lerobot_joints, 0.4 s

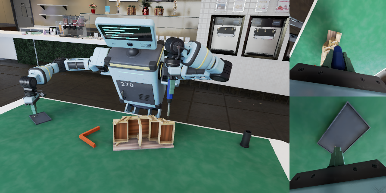R joints 69 85 -45 93 85 -83 71, 429 -574 796, -1 0 -100, 90 43 -1, 0. L joints 143 60 -79 112 113 -113 -7, 424 303 1074, 0 0 -100, 90 43 0, 28. Torso joints 344. Base. Camera 1278 437 1386, -89 -27 -38, -31 95 3
{"right_j1.pos": 68.9, "right_j2.pos": 84.8, "right_j3.pos": -45.4, "right_j4.pos": 93.2, "right_j5.pos": 85.4, "right_j6.pos": -82.7, "right_j7.pos": 71.5, "right_grip.pos": 0, "left_j1.pos": 143.4, "left_j2.pos": 59.7, "left_j3.pos": -79.1, "left_j4.pos": 111.9, "left_j5.pos": 112.9, "left_j6.pos": -112.7, "left_j7.pos": -6.8, "left_grip.pos": 26, "t1.pos": 344.4, "forward.pos": 0.0, "left.pos": 0.0, "turn_left.pos": 0.0}

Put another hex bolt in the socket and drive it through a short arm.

{"right_j1.pos": 72.4, "right_j2.pos": 83.6, "right_j3.pos": -51.0, "right_j4.pos": 91.3, "right_j5.pos": 84.8, "right_j6.pos": -80.5, "right_j7.pos": 72.3, "right_grip.pos": 0, "left_j1.pos": 143.4, "left_j2.pos": 59.6, "left_j3.pos": -79.1, "left_j4.pos": 111.9, "left_j5.pos": 112.8, "left_j6.pos": -112.6, "left_j7.pos": -6.7, "left_grip.pos": 0, "t1.pos": 344.9, "forward.pos": -0.1, "left.pos": 0.1, "turn_left.pos": 0.0}
